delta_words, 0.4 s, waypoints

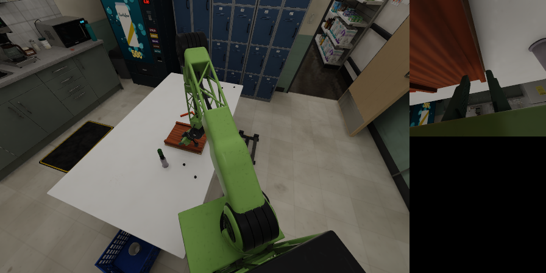R -185 890 691, -61 77 20, -31 0 -95, 34. Base. Head -19 50. Camera 964, 0 77 64, 100 0 0

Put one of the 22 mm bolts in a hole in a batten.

R up 3 away 1 tipaway 0 E501500
